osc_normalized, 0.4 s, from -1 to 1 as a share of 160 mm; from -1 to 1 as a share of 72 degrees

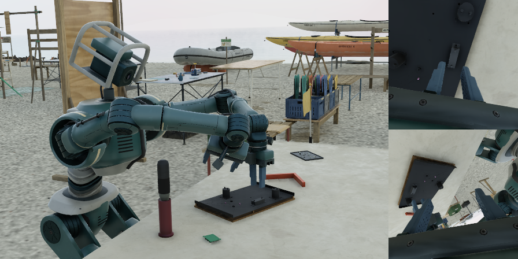R 485 -86 977, -51 55 -67, -86 -40 33, 76. L 526 146 851, 1 1 -100, 91 -40 0, 29. Base. Camera 1066 -1399 1379, -44 87 -20, 89 45 -3

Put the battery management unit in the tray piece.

[-0.002, -0.009, 0.000, 0.004, -0.006, 0.007, -0.49, 0.001, 0.000, 0.004, 0.000, 0.000, 0.000, 0.47, 0.000, 0.000, 0.000]
